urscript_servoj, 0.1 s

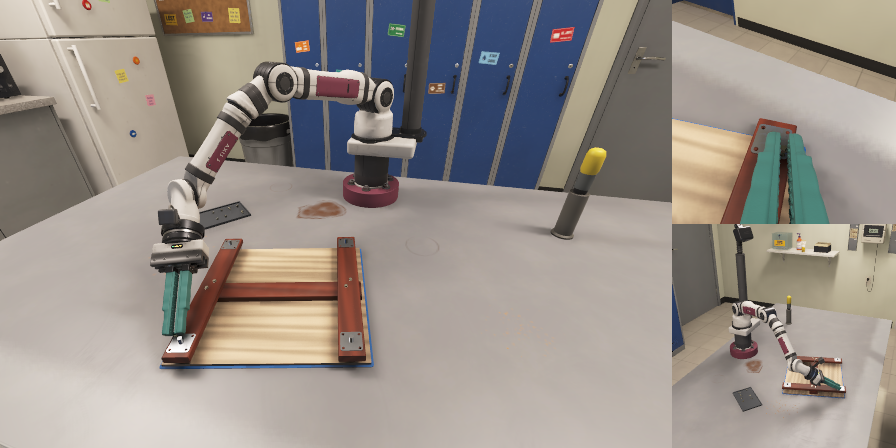R joints 32 73 62 72 53 42, 627 -184 50, 77 36 -52, 42 -91 0, 6. Camera 867 158 434, -81 -26 -52, -29 96 -2
servoj([0.5547, 1.2677, 1.0776, 1.2646, 0.9329, 0.7399])
rq_move(235)

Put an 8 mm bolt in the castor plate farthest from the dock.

servoj([0.5569, 1.2687, 1.0825, 1.2680, 0.9352, 0.7314])
rq_move(255)
